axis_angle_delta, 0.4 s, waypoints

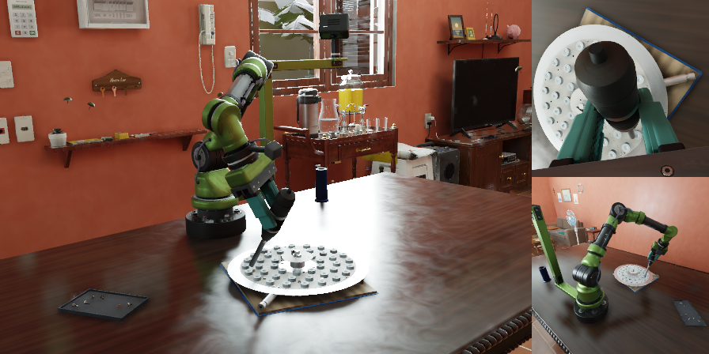R 456 -152 928, 21 37 -91, 36 -89 -27, 37. Camera 1256 -786 1228, -77 60 -21, 62 79 -3

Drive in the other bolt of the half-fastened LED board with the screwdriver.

position: 0.6 -0.2 -0.6; rotation: -0.17 0.19 -0.97 6.3; gripper: 0.0
